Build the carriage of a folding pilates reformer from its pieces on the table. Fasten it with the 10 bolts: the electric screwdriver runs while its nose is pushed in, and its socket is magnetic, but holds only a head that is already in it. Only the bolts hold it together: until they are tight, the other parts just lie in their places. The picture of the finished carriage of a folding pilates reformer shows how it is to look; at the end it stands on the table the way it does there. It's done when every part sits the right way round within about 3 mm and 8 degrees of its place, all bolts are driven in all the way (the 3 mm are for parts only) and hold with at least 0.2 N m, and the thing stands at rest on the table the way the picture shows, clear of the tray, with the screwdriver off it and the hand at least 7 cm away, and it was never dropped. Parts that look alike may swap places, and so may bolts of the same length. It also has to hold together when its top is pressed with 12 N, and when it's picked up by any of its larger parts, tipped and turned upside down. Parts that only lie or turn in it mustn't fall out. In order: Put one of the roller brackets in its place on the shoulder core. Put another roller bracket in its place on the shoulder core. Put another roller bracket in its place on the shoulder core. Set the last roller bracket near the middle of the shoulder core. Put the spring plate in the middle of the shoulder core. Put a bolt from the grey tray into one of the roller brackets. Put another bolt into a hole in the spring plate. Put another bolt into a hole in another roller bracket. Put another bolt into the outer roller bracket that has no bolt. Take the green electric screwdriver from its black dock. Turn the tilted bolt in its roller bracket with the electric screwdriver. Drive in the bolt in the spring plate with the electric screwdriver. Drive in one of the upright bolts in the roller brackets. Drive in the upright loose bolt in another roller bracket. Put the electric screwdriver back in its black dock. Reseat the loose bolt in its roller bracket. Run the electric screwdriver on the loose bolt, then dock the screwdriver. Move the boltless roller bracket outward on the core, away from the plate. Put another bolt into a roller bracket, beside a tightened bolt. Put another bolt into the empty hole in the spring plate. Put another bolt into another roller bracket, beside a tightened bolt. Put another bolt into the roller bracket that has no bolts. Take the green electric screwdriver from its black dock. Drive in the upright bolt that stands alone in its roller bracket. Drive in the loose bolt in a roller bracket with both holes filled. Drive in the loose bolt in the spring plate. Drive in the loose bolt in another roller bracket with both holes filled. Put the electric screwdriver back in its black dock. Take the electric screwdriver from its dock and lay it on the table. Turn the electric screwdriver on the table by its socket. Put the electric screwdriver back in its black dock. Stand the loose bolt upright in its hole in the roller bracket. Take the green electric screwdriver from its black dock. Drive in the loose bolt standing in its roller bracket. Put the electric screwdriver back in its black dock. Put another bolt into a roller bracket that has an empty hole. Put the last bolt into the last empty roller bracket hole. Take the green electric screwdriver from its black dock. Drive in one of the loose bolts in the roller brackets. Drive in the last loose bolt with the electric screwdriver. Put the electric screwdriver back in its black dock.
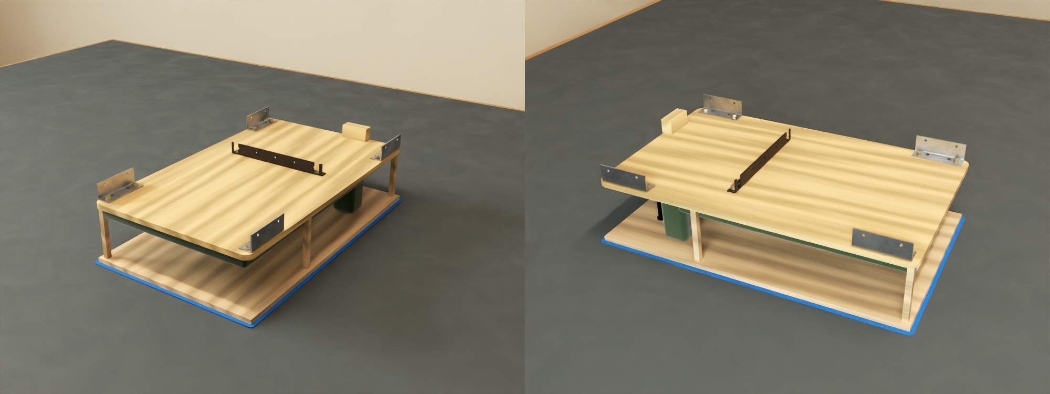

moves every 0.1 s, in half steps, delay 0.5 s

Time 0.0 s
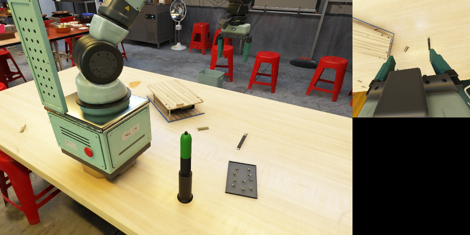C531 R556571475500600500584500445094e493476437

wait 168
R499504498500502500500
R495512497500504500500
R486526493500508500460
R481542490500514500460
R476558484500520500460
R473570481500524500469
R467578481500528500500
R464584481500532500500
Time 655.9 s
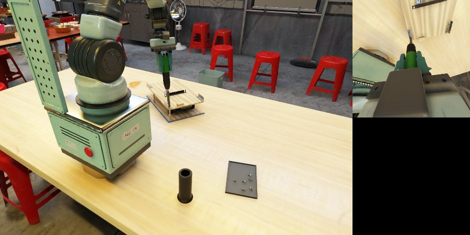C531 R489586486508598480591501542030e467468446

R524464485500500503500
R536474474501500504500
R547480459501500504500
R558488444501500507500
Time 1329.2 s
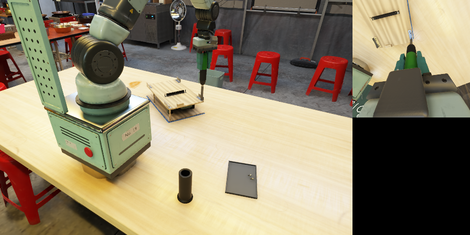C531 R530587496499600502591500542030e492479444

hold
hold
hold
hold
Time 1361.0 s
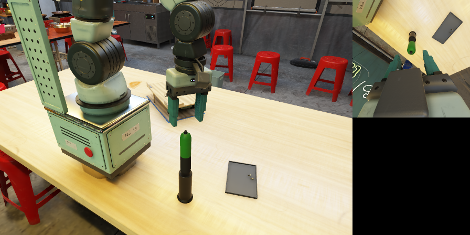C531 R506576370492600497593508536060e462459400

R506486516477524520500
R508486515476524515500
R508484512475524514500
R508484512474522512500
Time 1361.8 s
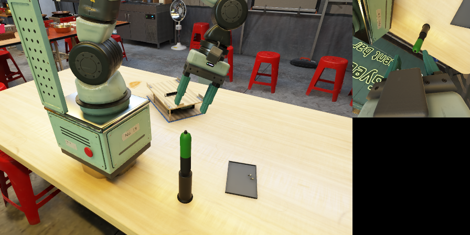C531 R508570376461590479592539496060e474462404

R511524509466514501500
R507544505465512499500
R502562499463510498500
R499576496464508495500
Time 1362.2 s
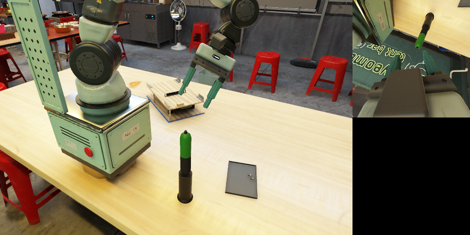C531 R510567379452582468588541474060e480464406

R500582497464506492500
R502586499464504492500
R503582497465500491500
R506574498468498491500
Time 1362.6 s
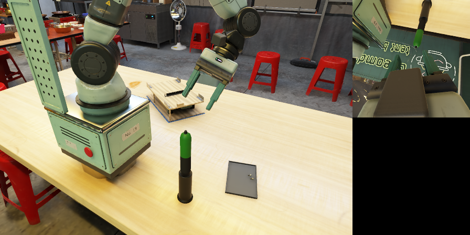C531 R512573381448572453584532456060e492470412

R504560499476500491500
R504544502483500493500
R504526502489498496500
R503514500
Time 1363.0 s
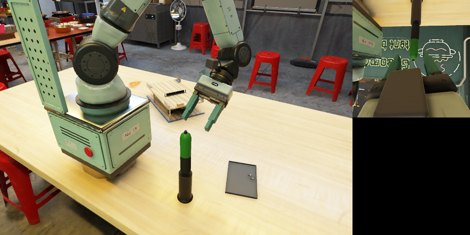C531 R512591380450559437583514447060e509484422

hold
R500500500
hold
hold
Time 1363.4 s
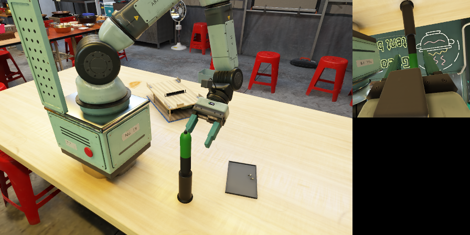C531 R513602380453551428584501446060e516495430

hold
hold
hold
hold
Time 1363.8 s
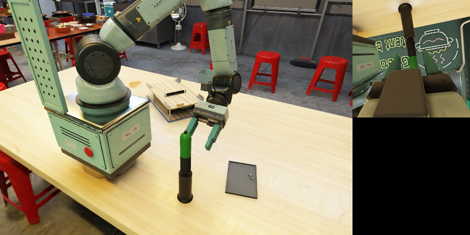C531 R513603380453550427584500446060e516496431

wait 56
R499500498500500500486
R495502491
R490502482
R482504470
R477506462
R476508460
R476508463
R479508470
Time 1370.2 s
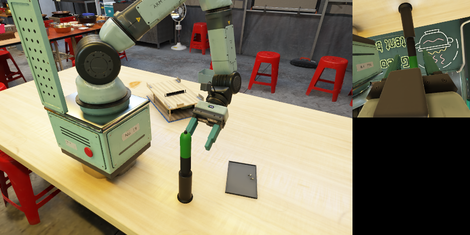C531 R513603379453550427584500446049e517496430

R484506479
R489504488
R493500492
R499500496
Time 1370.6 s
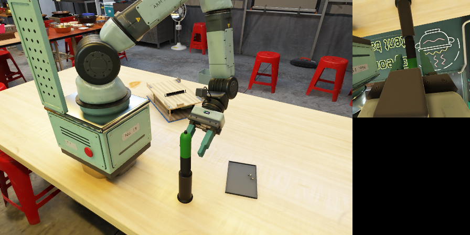C531 R508604371453550427584500446046e518497428

hold
R500500500
R500500500500500500460
R500500500500500500460
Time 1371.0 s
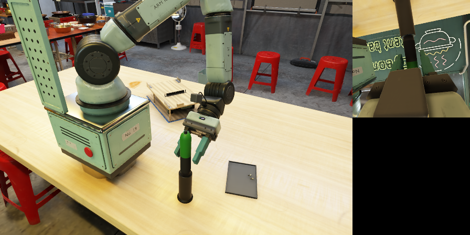C531 R505606367453550427584500446046e519498427

R500500500500500500460
R500500500500500500463
hold
hold
hold
